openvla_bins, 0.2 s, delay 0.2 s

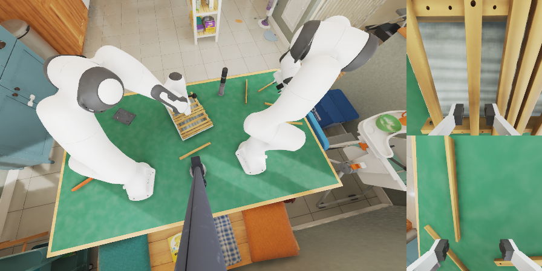R 554 -361 1015, -23 4 97, 54 84 9, 70. L -143 -204 962, 0 37 93, 46 83 -33, 28. Camera 887, 0 -36 -93

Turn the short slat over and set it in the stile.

128 128 128 128 128 128 224 128 128 129 128 128 128 90
